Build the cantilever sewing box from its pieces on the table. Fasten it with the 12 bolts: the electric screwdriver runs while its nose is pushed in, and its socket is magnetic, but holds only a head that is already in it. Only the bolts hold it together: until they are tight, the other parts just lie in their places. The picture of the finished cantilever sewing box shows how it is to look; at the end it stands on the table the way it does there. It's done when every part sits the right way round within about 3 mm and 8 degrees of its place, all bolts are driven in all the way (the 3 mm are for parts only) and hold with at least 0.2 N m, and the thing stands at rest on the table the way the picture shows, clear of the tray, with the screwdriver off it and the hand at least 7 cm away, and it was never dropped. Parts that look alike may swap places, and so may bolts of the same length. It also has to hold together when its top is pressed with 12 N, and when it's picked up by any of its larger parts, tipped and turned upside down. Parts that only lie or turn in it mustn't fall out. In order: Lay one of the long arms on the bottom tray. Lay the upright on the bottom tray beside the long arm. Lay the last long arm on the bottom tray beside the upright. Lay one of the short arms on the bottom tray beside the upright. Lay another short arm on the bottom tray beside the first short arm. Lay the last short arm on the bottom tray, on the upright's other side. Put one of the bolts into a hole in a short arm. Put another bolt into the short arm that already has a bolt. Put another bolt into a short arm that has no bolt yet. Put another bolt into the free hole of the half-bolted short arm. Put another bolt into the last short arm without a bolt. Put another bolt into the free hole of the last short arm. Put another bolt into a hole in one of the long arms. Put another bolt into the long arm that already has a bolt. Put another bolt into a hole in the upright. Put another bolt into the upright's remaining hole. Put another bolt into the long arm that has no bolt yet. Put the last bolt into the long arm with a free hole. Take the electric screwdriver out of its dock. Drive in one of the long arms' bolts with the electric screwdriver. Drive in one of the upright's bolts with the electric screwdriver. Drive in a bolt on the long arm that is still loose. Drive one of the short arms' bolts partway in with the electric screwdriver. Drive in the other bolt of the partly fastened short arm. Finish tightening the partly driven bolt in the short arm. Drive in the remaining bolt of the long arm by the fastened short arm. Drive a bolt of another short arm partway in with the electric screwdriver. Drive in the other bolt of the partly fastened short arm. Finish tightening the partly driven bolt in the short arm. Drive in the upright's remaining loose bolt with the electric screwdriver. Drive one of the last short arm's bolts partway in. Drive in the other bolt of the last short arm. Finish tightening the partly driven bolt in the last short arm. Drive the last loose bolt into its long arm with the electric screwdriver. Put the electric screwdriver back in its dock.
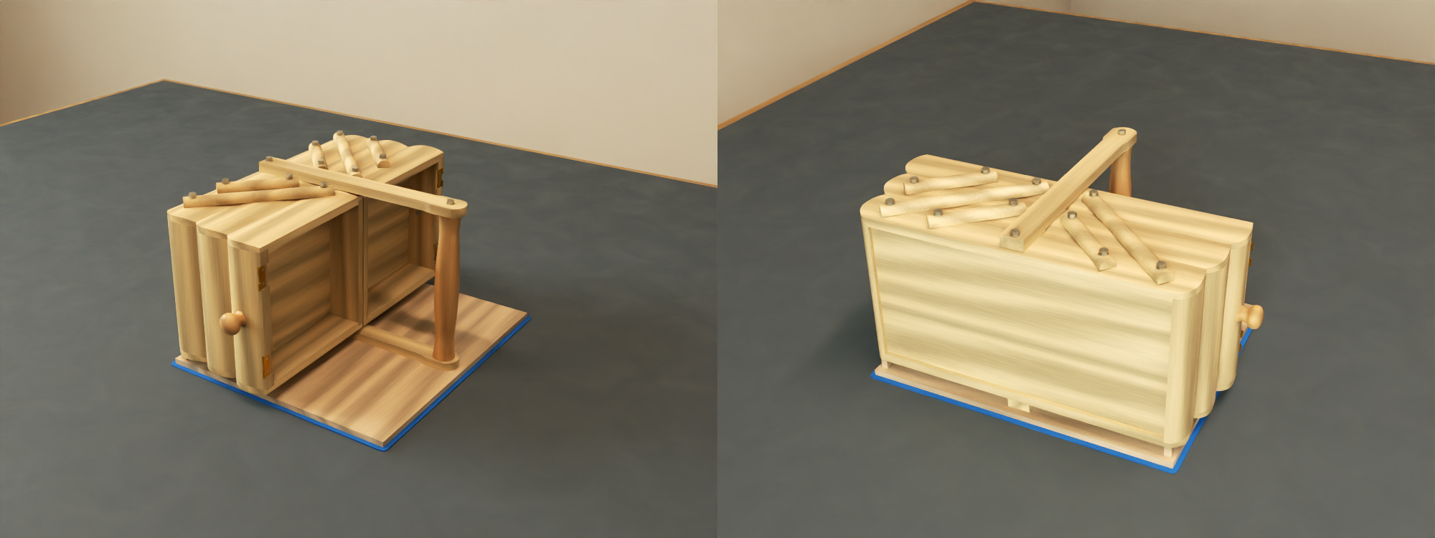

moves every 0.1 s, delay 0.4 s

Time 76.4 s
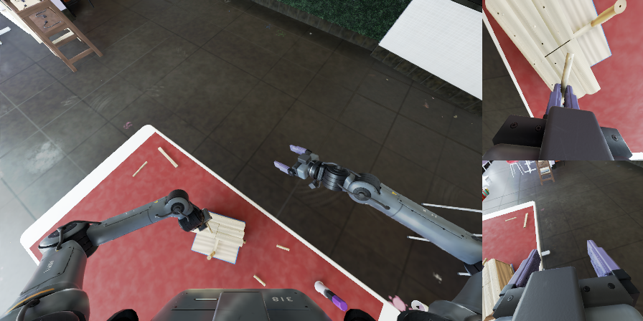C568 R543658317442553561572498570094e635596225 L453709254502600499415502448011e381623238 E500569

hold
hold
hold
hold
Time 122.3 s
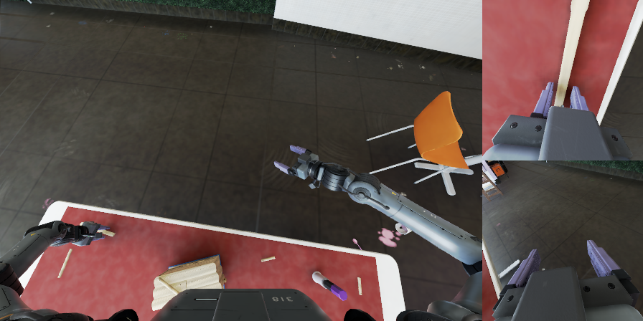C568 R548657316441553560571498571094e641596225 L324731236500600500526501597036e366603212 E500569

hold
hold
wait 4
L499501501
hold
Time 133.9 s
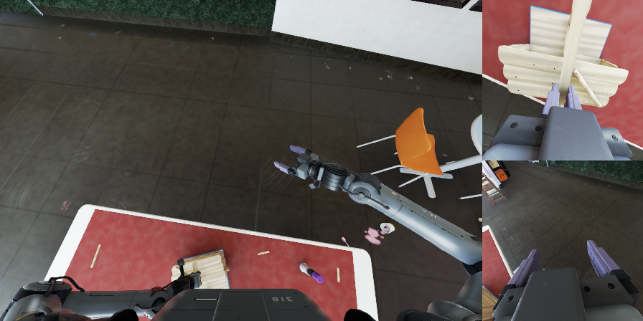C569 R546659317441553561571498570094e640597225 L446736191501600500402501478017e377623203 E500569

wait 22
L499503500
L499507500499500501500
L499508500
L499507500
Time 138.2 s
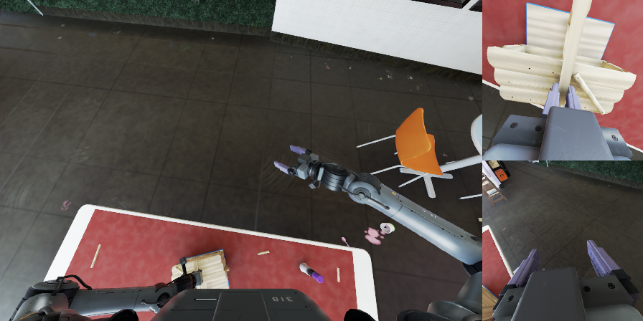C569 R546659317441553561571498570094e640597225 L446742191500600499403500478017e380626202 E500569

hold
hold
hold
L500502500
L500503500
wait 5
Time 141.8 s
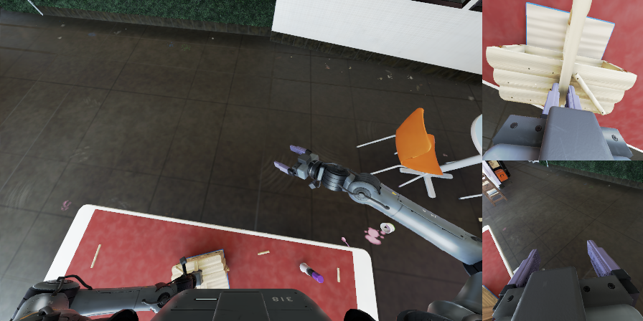C569 R546659317441553561571498570094e640597225 L446742191500600499403500478017e380626202 E500569

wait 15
L500501501
L500502501
L501502501
hold
hold
hold
hold
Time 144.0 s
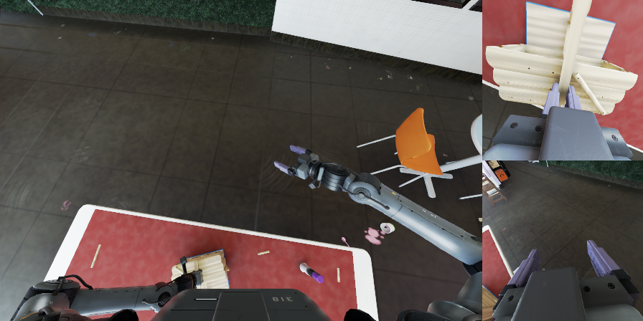C569 R546659317441553561571498570094e640597225 L446742191500600499403500477017e380626202 E500569

hold
hold
hold
L499501499
L499503499
L500504499
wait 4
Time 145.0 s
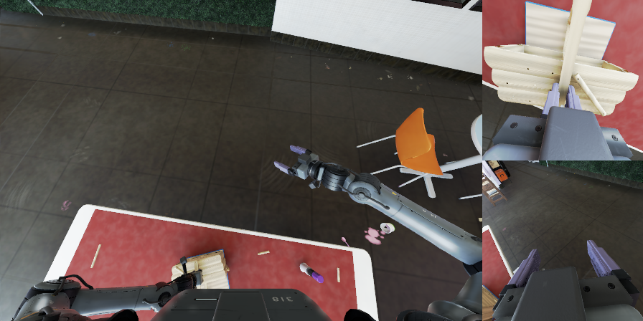C569 R546659317441553561571498570094e640597225 L446743191500600499403500478017e380627202 E500569

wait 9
L500501499
hold
L499501500
L499501501
L500501501
hold
L501501501
L501501502
L502501501
L502501500
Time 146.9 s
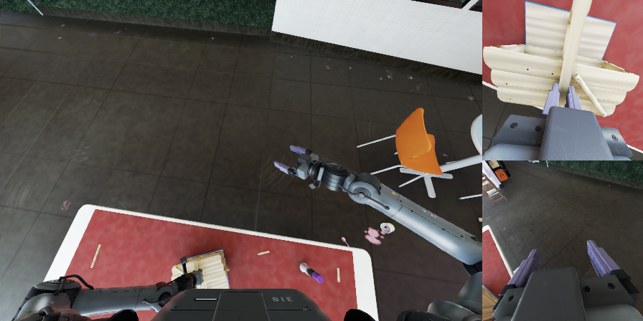C569 R546659317441553561571498570094e640597225 L446743191500600499403500478017e380627202 E500569

L500501500
hold
L500502500
L500503500
hold
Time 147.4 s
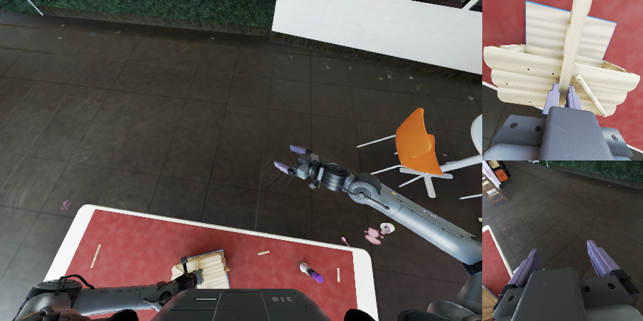C569 R546659317441553561571498570094e640597225 L446744191500600499403500477017e381627202 E500569

L500502501
L500501501
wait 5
L500501500
L499501500
L499501501
L499501502
hold
L500501502
L501502502
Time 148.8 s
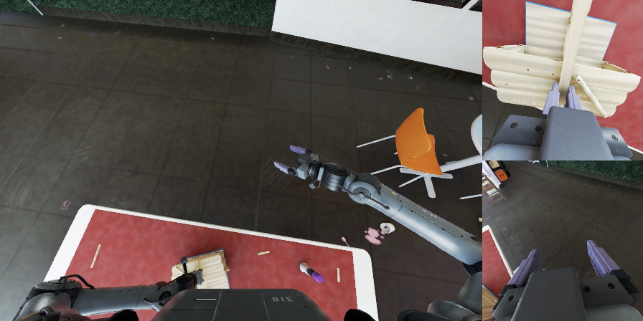C569 R546659317441553561571498570094e640597225 L446744191500600499403500477017e381627202 E500569

hold
L501501502
L502501501
hold
L502501500
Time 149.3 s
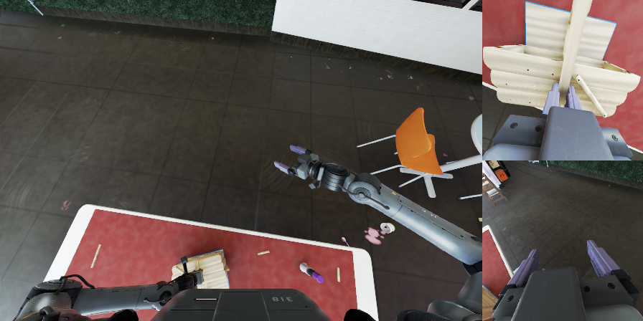C569 R546659317441553561571498570094e640597225 L446744191500600498403500477017e381627202 E500569

L502501499
hold
L501501499
L500501498
hold
L499501498
L498501499
hold
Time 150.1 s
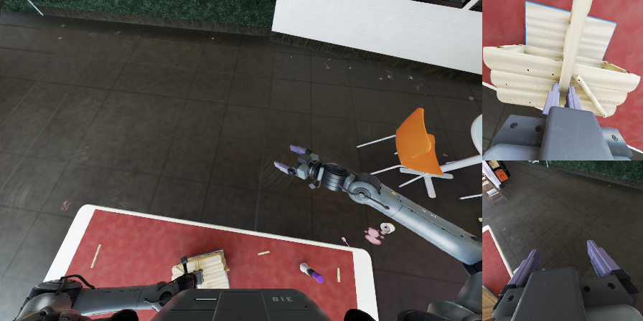C569 R546659317441553561571498570094e640597225 L446744191500600499403500477017e381627202 E500569

L497501500
L497501501
hold
L497502503
L498501503
L498501504
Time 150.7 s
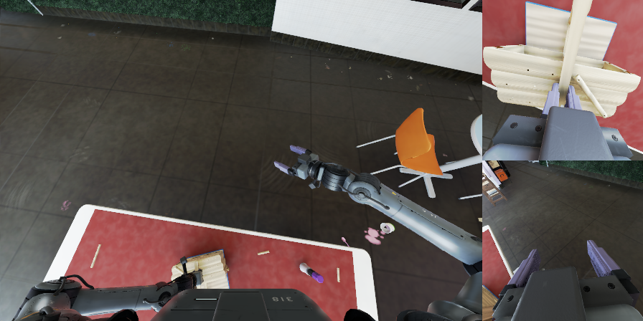C569 R546659317441553561571498570094e639597225 L446744191501600499403501478017e380627202 E500569

L499502505
hold
L501501505
L500500501500500500500
hold
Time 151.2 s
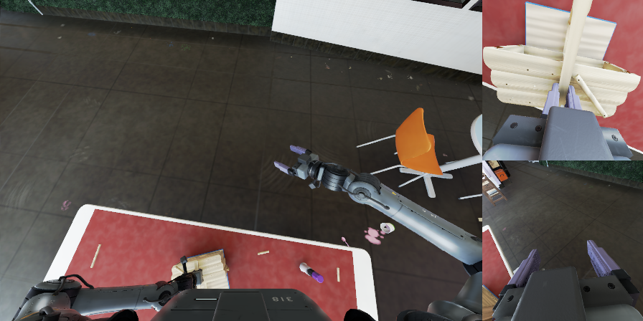C569 R546659317441553561571498570094e639597225 L446744191501600498402500478017e380627202 E500569

hold
hold
hold
hold
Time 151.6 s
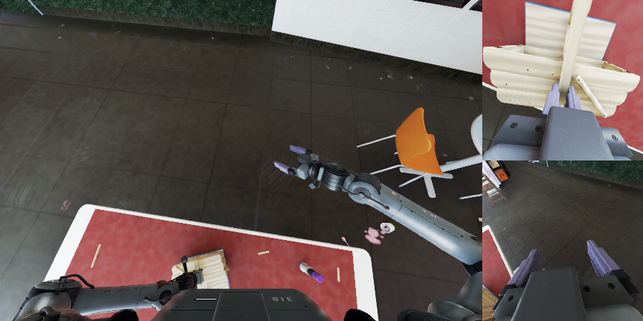C569 R546659317441553561571498570094e640597226 L446744191500600498403500478017e380627202 E500569

hold
hold
hold
L500500501500500500514
L500500501500500500506
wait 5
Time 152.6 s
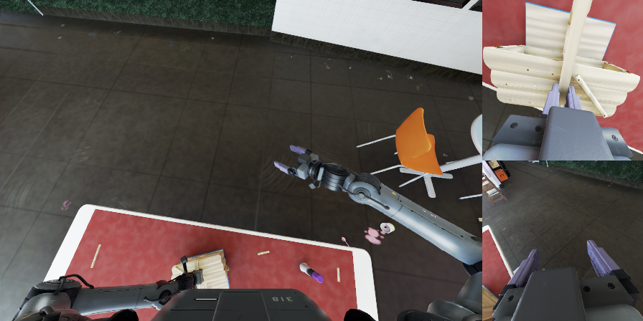C569 R546659317441553561571498570094e640597225 L446744191500600498403500478018e380627202 E500569

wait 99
L501495500500499499500
L502488499500498497500
L502480503500495491500
L504472509499491483500
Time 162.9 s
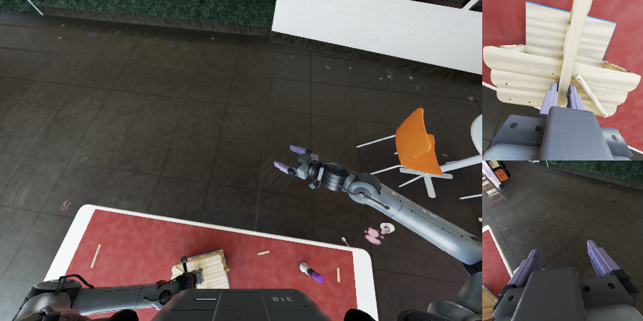C569 R546659317441553561571498570094e640597225 L446744191500600498403500478023e380627202 E500569

L505467520498487476500
L507467532498483471500
L508469541499481469500
L509471545500480471500
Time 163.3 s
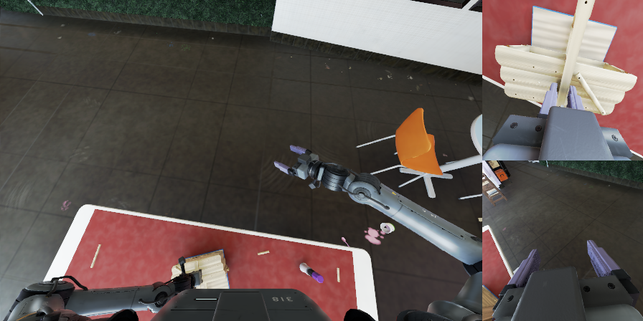C569 R546659317441553561571498570094e639597225 L447739192507600498404506474023e377623202 E500569

L509471548500479473500
L509469550501479475500
L507469551502479478500
L507469549501479480500
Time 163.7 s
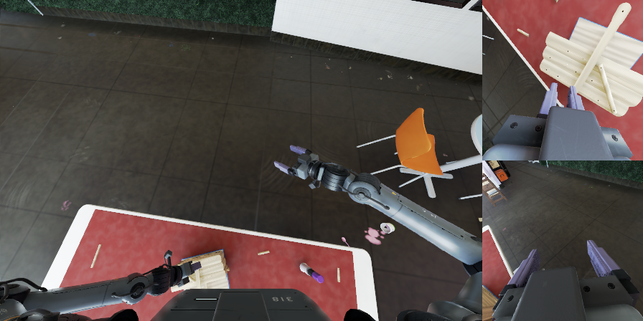C569 R546659317441553561571498570094e640597225 L450725204545589503422541452023e365607205 E500569

L505470550500479482500
L503471552500479483500
L501471552499480484500
L500470550497481485500
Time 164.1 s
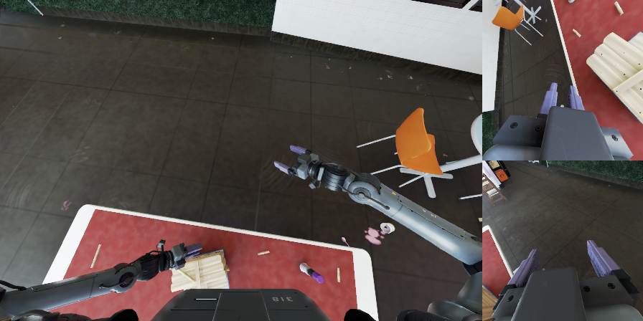C569 R546659317441553561571498570094e640597225 L453711226571567522460564434023e362600206 E500569

L500470549496482486500
L502471547495483486500e500501506
L502471547494484487500
L500473548493485487500
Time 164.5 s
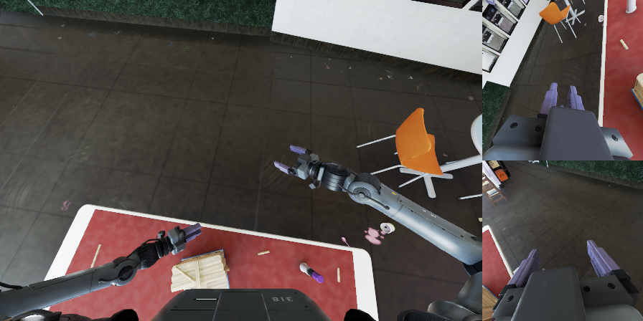C569 R546659317441553561571498570094e640597225 L455698248575548545500568427023e362600205 E500569

L499473548491487488500
L500473547490488488500
L500473546489489489500
L500474545488490490500
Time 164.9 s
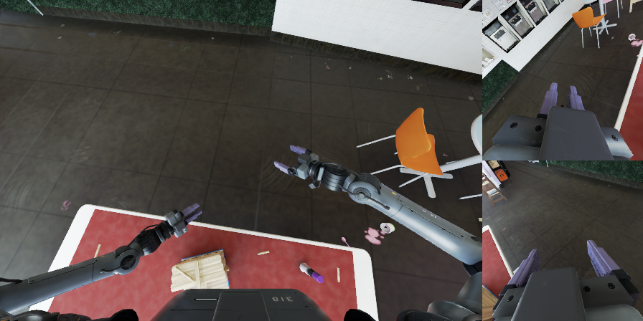C569 R546658317441553561571498570094e640597225 L455685270571537560532559426023e361599208 E500569

L500474545486491491500
L501476544484492492500
L502478541483493494500
L502480537481494496500
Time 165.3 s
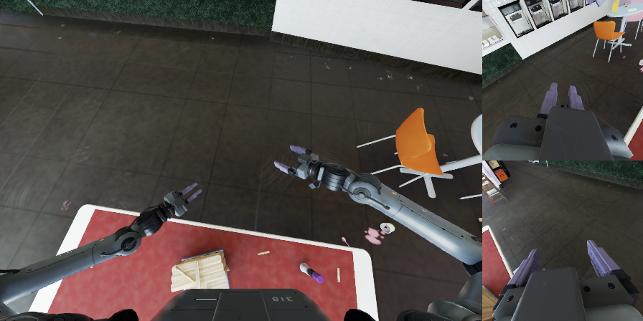C569 R546658317441553561571498570094e640597225 L455673290565534568555540427023e361599211 E500569

L501485530484496497500
L501490521489498498500
L501496510494499499500
Le500497506
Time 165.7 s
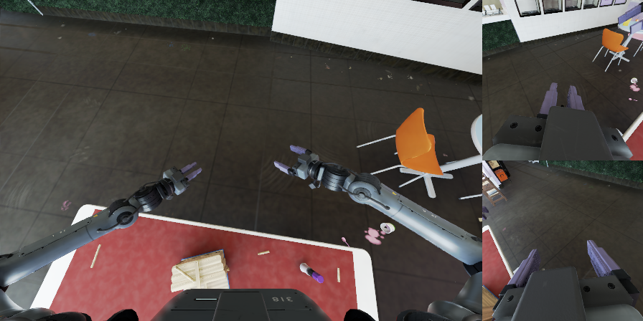C569 R546658317441553561571498570094e640597225 L455663309561542567568515428023e362597218 E500569

L500500500
hold
hold
hold
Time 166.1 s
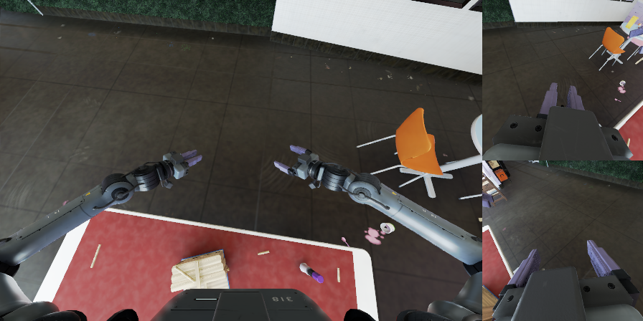C569 R546658317441553561571498570094e640597225 L456658319560552561571500430023e363597225 E500569

B500500501
B497501510
B492504526
B486506544
B483507556
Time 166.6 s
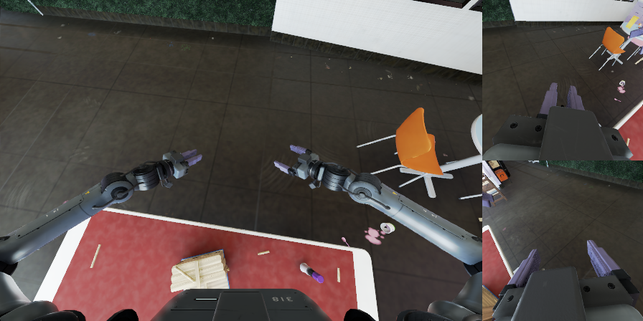C569 R546658317441553561571498570094e640597225 L456657319560552561571500430023e363596226 E500569

B482508561
B482507558
B484506550
B489505536
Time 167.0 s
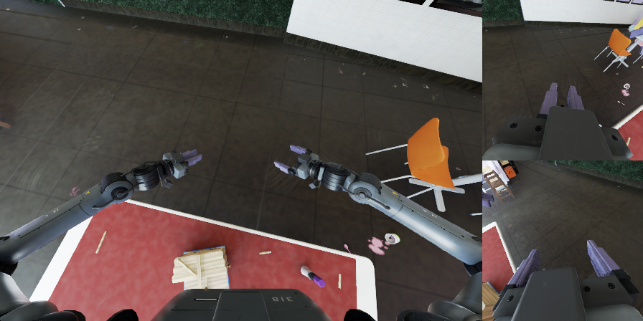C569 R543662315440553560570498571094e639601223 L453662316559552562572500431023e362601226 E500569

B495502518
hold
hold
hold
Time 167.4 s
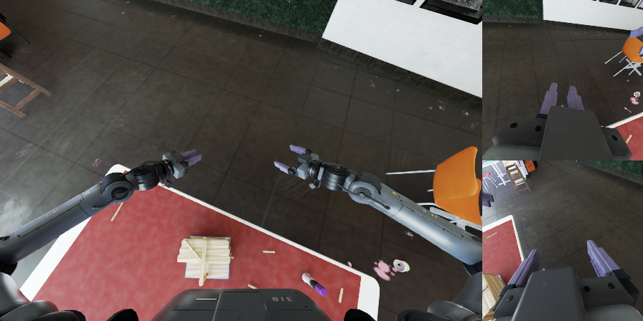C568 R544658319440553559569498572094e640597228 L453658319559552562573500431023e363596226 E500569

hold
hold
hold
hold
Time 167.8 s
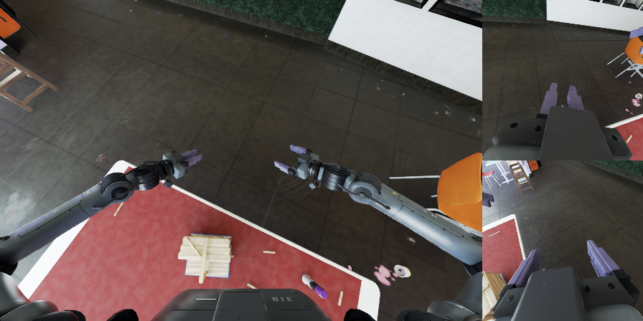C569 R545660317441553561571498570094e638599225 L455659319560552561571500430023e362598226 E500569

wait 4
E502500
E517497
E545493
E579488
E610483
E630480
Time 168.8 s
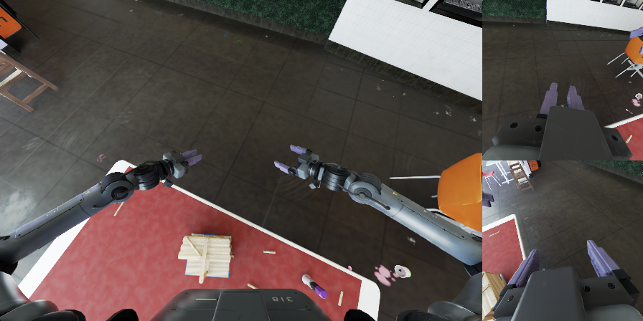C569 R545660317441553561571498570094e638599225 L455659319560552561571500430023e362598226 E500569

E637479
E630480
E609483
E577488
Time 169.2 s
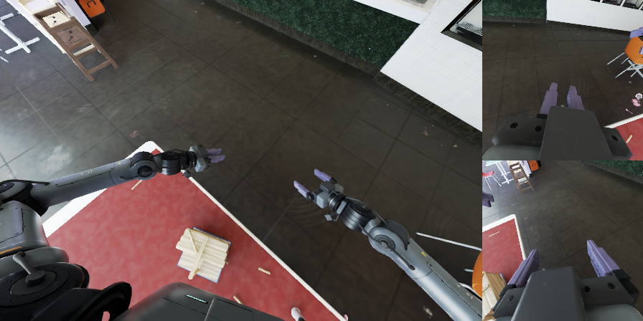C566 R564658301460553575588498548094e629596187 L478657328574552542549500413023e363596263 E520566

hold
hold
hold
hold
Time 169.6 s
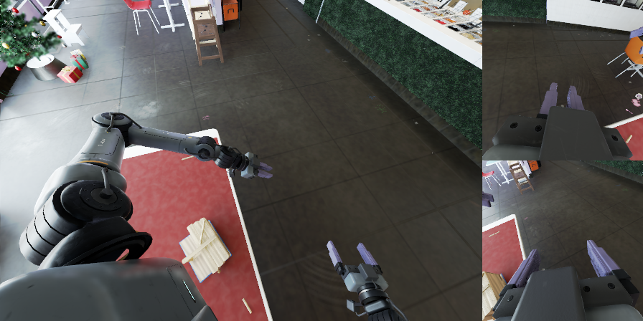C561 R589661254507553585600498493094e582600124 L531660324585552495494500400023e399599332 E551561

hold
hold
hold
hold
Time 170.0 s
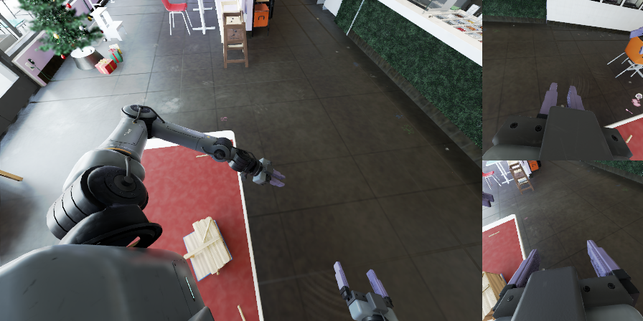C560 R592661237519553583598498478094e565600109 L545661314584552482479500402023e416599342 E557560

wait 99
L499500501500500500537
R501499500 L496499506501497497500
R502498501 L492499513502494494500
R504496502501500500500 L484498523503488489500
R506495503502500500500 L478495533505483484500
R507494503502500500500 L471495539506479482500
R510491504502500499500 L467495543505476482500
R514488504502500499500 L464496543504475483500
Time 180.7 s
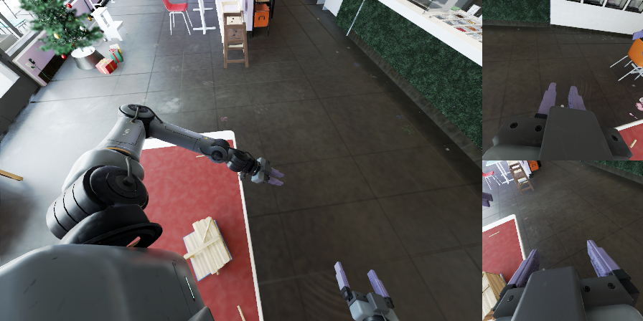C560 R592661237519553583598498478094e565600109 L543660317586548487484502401034e414598341 E557560

R516487505503500499500 L462496542503474484500
R517485507504500499500 L462496543500473485500
R517485507504500500500 L462495544498473486500
R518485506504500499500 L461495544496471486500e500523488
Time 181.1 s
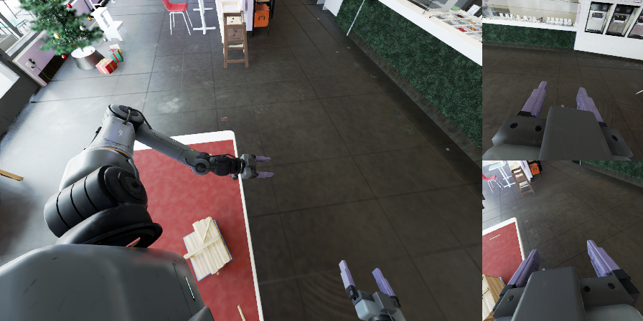C560 R596658238520550584598498478094e566600109 L532658333595526517515510402060e405597338 E557560

R517485504504500499500 L460496543494470485500e500527483
R516485504503500499500 L458498542492470484500e495531475
R516483505503500499500 L455501542490469484500e492533469
R515482506504500499500 L456502540488469484500e493534466
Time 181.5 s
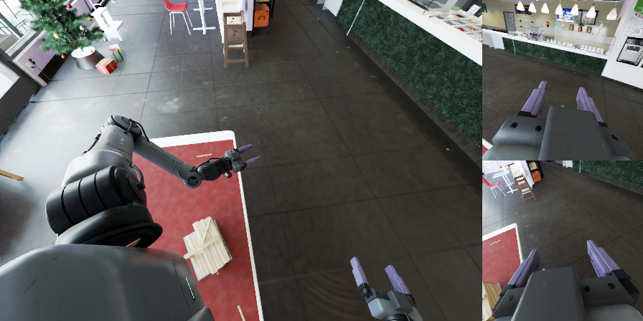C560 R603652241520546587598499478094e567600111 L515656352585505552552503415060e401604333 E557560

R514480506504500499500 L459501537487470484500e496534464
R513480506504500499500 L458502537485471484500e498532463
R510480506504500500500 L457503537483471483500e503531463
R508479506504500500500 L458503536482472482500e512534462
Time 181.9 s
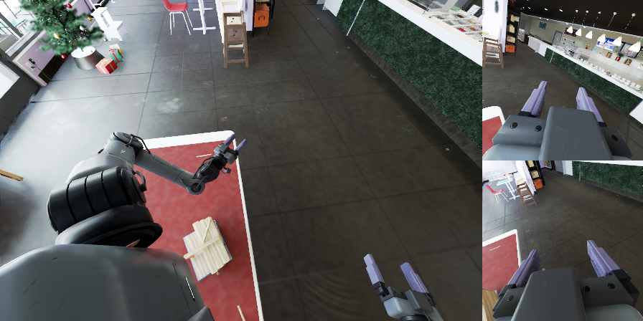C560 R610645243521541589598498478094e569600113 L497655371554498584582479446060e399616324 E557560

R509478505503500499500 L461503534480472482500e520529473
R507477505503500499500 L463505531479474482500
R505476505504500499500 L465505529479475482500
R502478504504500499500 L467506527478476482500
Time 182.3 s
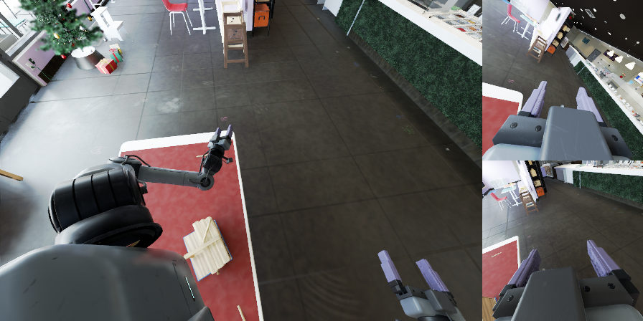C560 R616636246521535591598499478094e571599114 L478655387514510598587451492060e398629308 E557560

R501477503504500499500 L470506525477478482500
R498477503504500499500 L470505524476479482500
R496477503504500499500 L470505523475479481500
R495477503504500499500 L472503521474480481500
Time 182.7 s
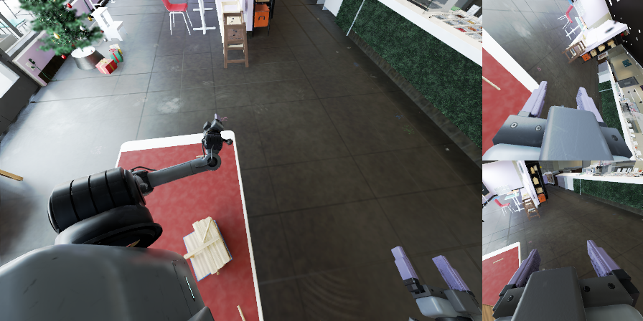C560 R619626248521530593598499478094e572598115 L462657401483540590565436541060e407638302 E557560

R493477503503500499500 L475501520474481481500
R491480502503500500500 L475499520473482482500
R491481501504500500500 L477501519473484482500
R492485501503500499500 L481503516477487484500
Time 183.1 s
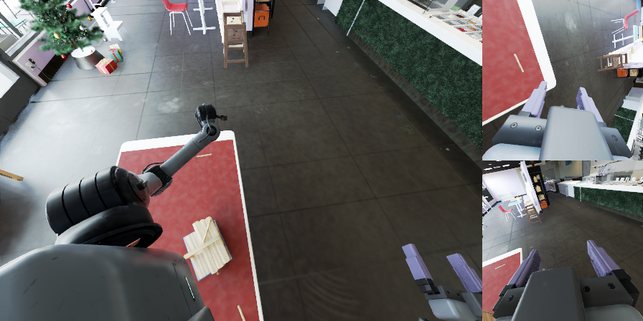C560 R618616249522524595598498478094e572597115 L448660412473574561527445579060e422640309 E557560

R493487500502500499500 L486508512481490488500
R495489499502500500500 L491512507488494493500
R496491499502500500500 L495513504495497497500
R497494499 L498513501
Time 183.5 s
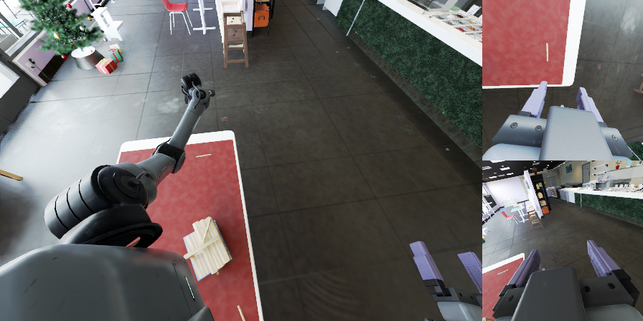C560 R615607250522519596597499478094e572595113 L438661420487597520492479597060e435628328 E557560

R498497500 L499509501
hold
L499502500500500500500
hold
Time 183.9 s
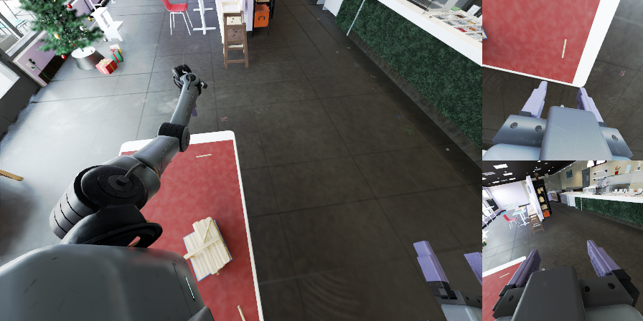C560 R612602250522516596597499477094e571594112 L434665424499600499480501598060e441614338 E557560

hold
hold
hold
R500501500 L500501500
